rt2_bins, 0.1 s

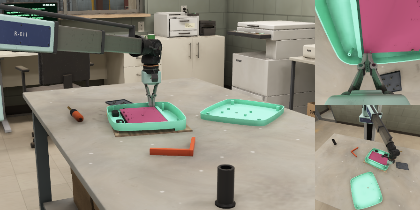R 780 447 42, 0 -1 -100, -98 21 0, 0. Base. Camera 56 -1239 473, 40 89 -23, 91 -41 -1

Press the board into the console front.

0 128 128 128 128 128 128 255 128 128 128
